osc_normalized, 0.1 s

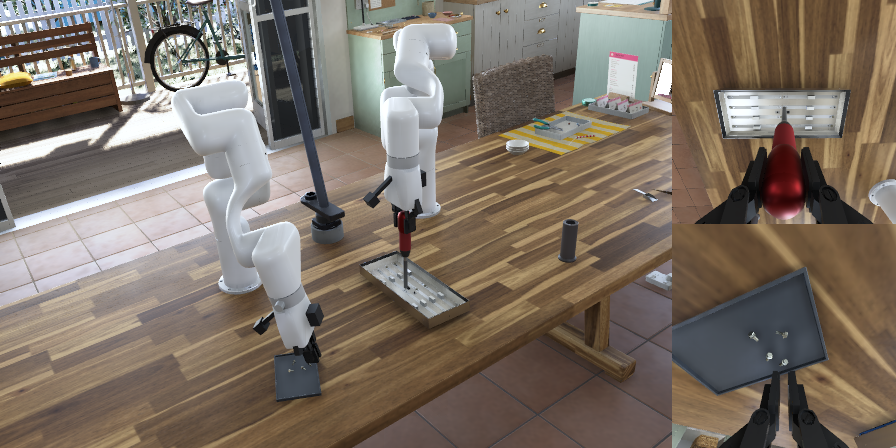R 495 -362 45, 11 19 -98, -67 74 7, 8. L 411 -18 220, -1 -1 -100, -100 7 1, 35. Camera 1476 -857 920, -76 46 -46, 55 83 -8

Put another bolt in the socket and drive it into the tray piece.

[-0.002, 0.004, -0.021, 0.000, 0.001, 0.006, 0.80, 0.001, 0.000, -0.008, 0.000, 0.000, 0.000, 1.00]
